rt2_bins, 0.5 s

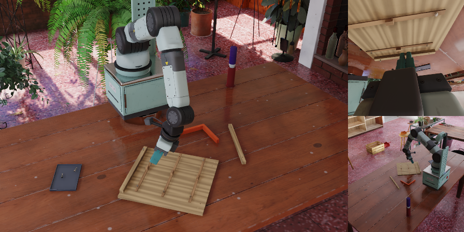R 441 -147 91, -27 -31 -91, 76 -65 0, 6. Camera 1553 -698 1068, -73 42 -54, 48 88 2

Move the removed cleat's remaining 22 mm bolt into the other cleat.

0 145 51 109 127 128 117 255
